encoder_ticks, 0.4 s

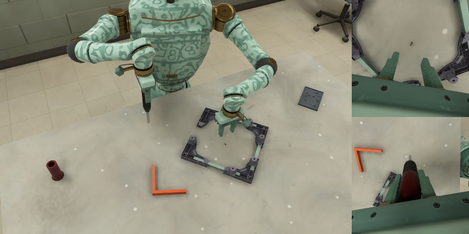R joints 113 27 -78 91 150 -134 10, 522 -119 282, 0 0 -100, -96 -29 0, 32. L joints 77 36 -63 91 114 -126 -67, 559 209 83, 0 0 -100, 35 -94 0, 46. Torso joints 233. Base. Camera 1340 -66 1086, -66 5 -75, 7 100 0
3332,2359,1157,3086,3752,520,2156,32,2926,2453,1333,3079,3341,613,1283,46,233,0,0,2048

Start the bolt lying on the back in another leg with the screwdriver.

3333,2359,1157,3086,3753,519,2157,0,2868,2441,1353,3063,3268,650,1172,46,233,0,0,2048
